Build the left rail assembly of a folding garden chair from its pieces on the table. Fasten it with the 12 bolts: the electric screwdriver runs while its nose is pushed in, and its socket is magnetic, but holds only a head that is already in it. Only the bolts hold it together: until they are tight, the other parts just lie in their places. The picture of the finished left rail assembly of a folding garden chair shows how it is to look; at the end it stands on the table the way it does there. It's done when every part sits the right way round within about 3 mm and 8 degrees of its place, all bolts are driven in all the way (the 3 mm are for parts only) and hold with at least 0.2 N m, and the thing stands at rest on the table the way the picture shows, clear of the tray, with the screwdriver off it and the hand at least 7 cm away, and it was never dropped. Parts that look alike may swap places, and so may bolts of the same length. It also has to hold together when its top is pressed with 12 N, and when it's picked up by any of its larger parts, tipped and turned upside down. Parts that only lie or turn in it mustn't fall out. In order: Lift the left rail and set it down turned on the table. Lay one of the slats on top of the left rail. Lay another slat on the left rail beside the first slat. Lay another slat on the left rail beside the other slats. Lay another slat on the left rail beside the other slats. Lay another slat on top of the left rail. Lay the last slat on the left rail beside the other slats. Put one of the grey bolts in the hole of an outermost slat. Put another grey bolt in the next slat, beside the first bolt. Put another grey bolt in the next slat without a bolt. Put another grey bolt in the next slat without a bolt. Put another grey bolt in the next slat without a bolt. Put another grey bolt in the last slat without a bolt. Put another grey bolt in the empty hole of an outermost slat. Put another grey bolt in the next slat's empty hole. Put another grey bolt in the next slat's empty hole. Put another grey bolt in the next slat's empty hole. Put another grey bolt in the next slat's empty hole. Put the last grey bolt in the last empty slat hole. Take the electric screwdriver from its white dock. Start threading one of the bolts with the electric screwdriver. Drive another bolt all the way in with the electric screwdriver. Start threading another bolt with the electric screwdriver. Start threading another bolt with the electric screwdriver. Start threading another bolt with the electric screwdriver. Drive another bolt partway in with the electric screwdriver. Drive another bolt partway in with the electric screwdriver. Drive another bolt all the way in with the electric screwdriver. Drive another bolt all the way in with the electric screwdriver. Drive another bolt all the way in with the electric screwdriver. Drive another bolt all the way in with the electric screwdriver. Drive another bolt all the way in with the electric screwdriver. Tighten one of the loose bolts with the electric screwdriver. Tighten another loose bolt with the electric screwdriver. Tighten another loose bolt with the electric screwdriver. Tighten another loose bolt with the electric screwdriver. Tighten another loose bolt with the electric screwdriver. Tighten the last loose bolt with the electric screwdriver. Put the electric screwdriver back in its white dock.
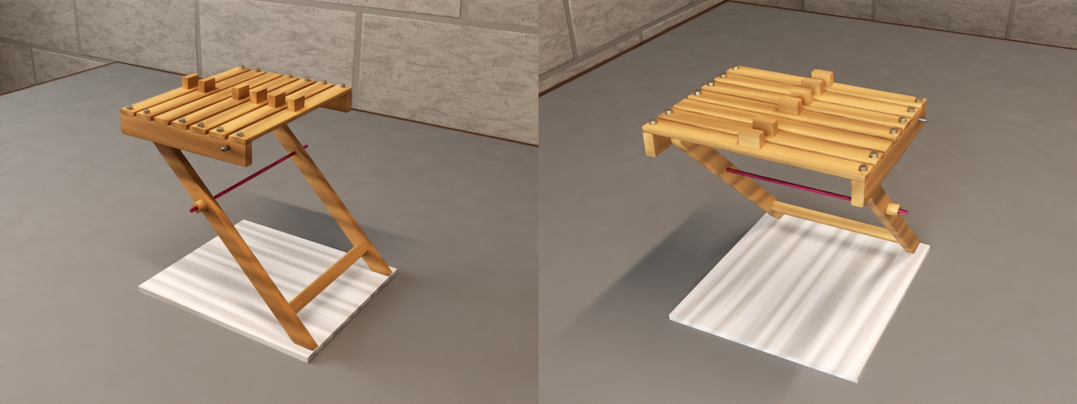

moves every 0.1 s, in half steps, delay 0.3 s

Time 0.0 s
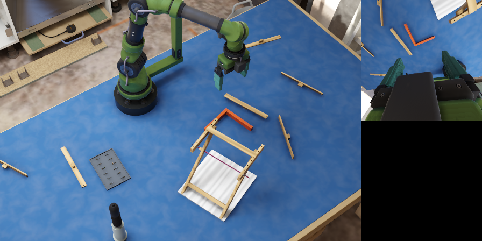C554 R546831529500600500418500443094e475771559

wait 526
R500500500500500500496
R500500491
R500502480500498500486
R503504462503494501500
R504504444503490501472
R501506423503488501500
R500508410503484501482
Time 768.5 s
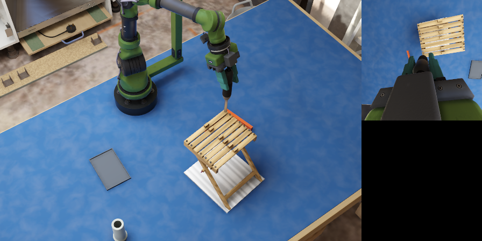C554 R542811507529592474427503432033e463769567

R464516468525502476500
R468516471521500478500
R475512478516500482500
R485506487509500492500
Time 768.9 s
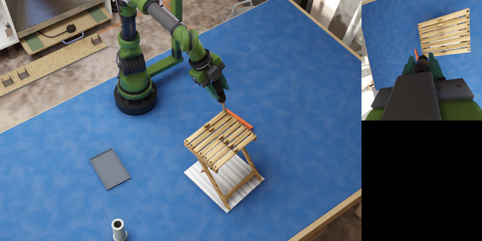C554 R535813500547588491430531435033e462769568

R496498495
R497492499502500499500
R503486501498500501500
R511476506492500508500
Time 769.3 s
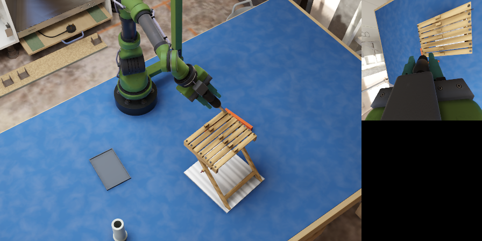C554 R530816496558581502436548440033e462769565

R520468511489500514500
R526470515484500518500
R532474512479500522500
R535478515475500524500
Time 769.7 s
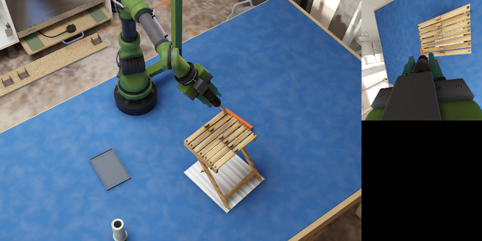C554 R530813496556583500434545439033e462769565

R535484515477500523500
R535488515477500523500
R532492514479500522500
R528494514484500518500
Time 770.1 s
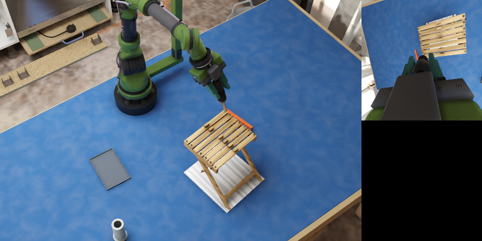C554 R537808499542590487429524434033e463769565

R520498511488500512500
R509504507
R503506501
R500506500
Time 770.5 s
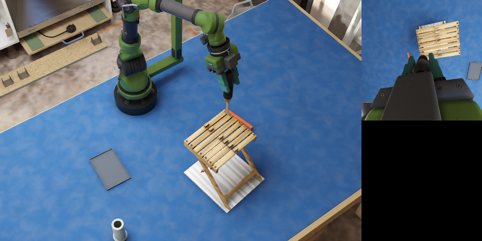C554 R543806502527592473427502432033e466769561

R500504500501500502500
hold
hold
hold
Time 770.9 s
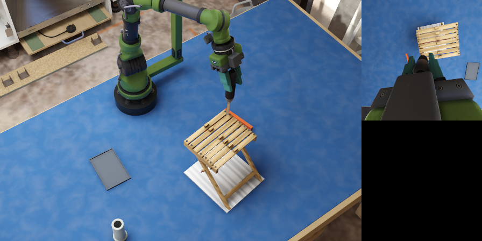C554 R545807503525592471427499432033e466769561

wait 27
R501498502
R506500504
R509502505
R509502505
R507502506
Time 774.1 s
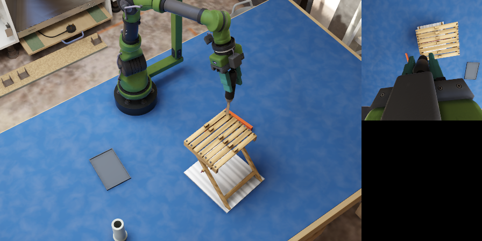C554 R545807503525592471427498432033e467770561

R507502506
R506502504
R503502501
R500502500
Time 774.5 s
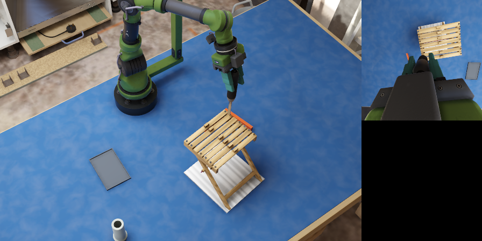C554 R547808504525592471427498432033e467770560

R498502501
R498502501
R500502500
R500502500
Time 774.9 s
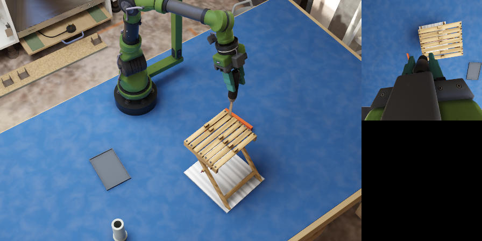C554 R547809504525592471427498432033e467770560

R502504499
R502506499
hold
R500508500
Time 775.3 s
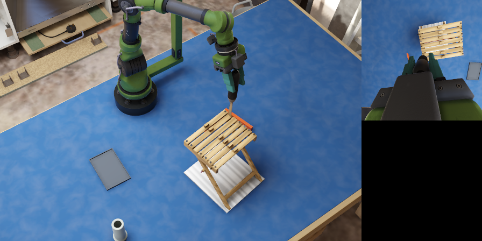C554 R547809505525592471427498432033e467770560

hold
R502508499
R502510499
hold
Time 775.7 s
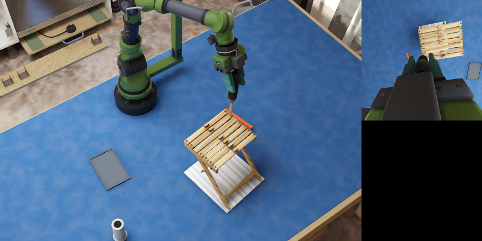C554 R548810505525592471427498432033e467770560

hold
R500508500
hold
R500508500
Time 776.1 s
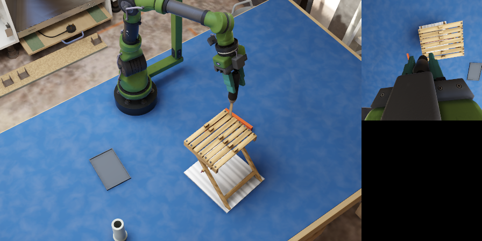C554 R548810505525592471427498432033e467770560

hold
hold
hold
hold
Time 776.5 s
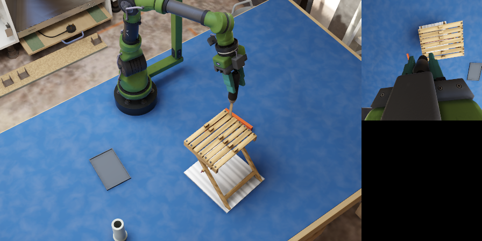C554 R548811505525592471427498432033e467770560

hold
hold
hold
hold
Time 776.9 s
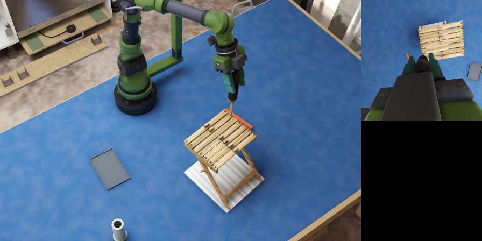C554 R548811505525592471427498432033e467770560

hold
hold
hold
hold
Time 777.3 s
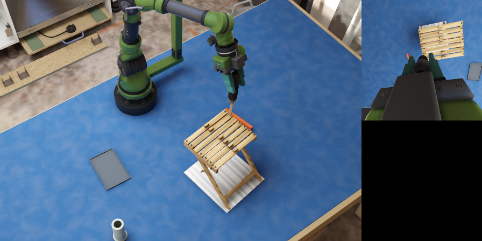C554 R548811505525592471427498432033e467770560

hold
hold
hold
hold
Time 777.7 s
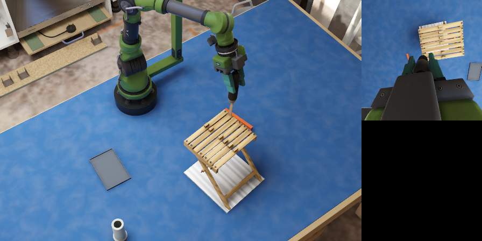C554 R548811505525592471427498432033e467770560

hold
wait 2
R500508500
hold
R500508500
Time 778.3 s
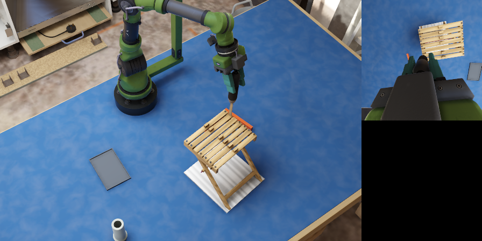C554 R548811505525592471427498432033e467770560

R500510500
hold
hold
hold
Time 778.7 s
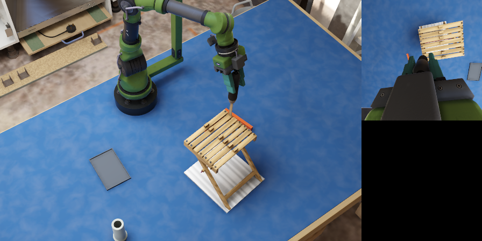C554 R548811505525592471427498432033e467770560

R500510500
hold
R499510498
hold
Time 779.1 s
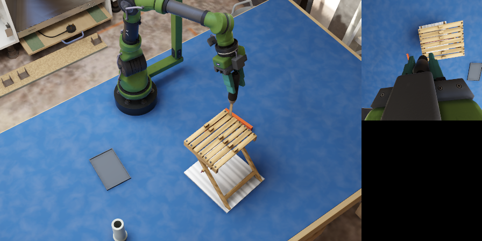C554 R548811505525592471427498432033e467770560

hold
R500510500
hold
hold
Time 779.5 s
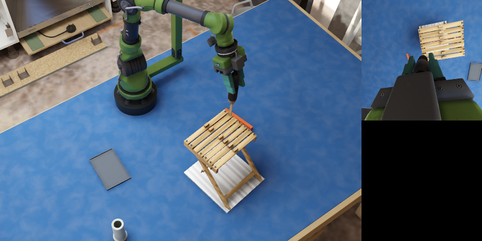C554 R548812505525592471427498432033e467770560

hold
hold
hold
hold
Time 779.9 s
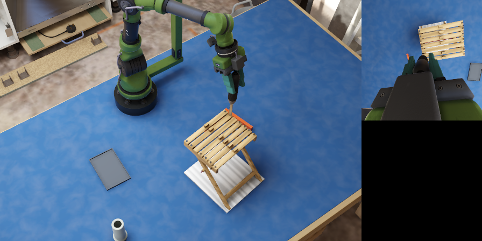C554 R548812505525592471427498432033e467770560

hold
hold
hold
hold
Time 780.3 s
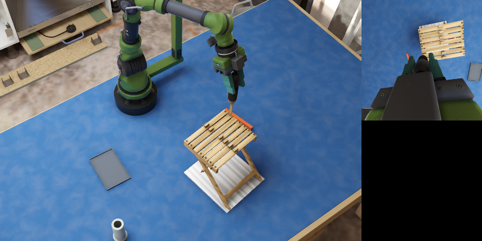C554 R548812505525592471427498432033e467770560

hold
hold
hold
hold
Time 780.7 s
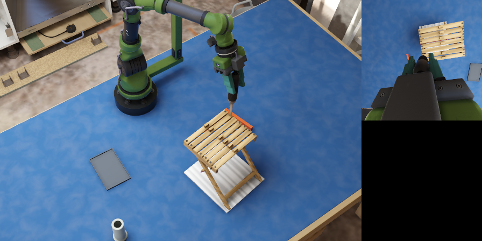C554 R548812505525592471427498432033e467770560

hold
hold
hold
hold
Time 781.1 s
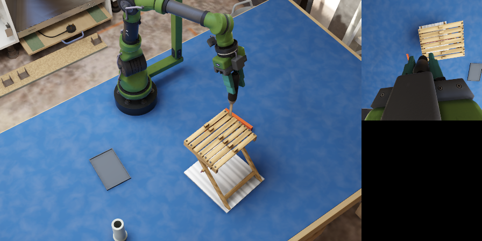C554 R548812505525592471427498432033e467770560

hold
hold
hold
R500506500
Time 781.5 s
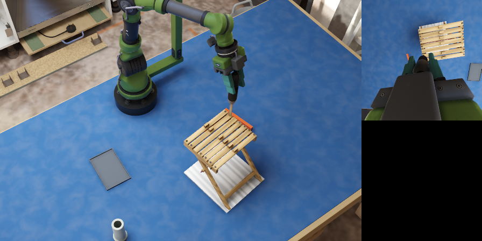C554 R548812505525592471427498432033e467770560

R500500500
R494496496504500498500
R484500487511500491500
R473502479516500482500
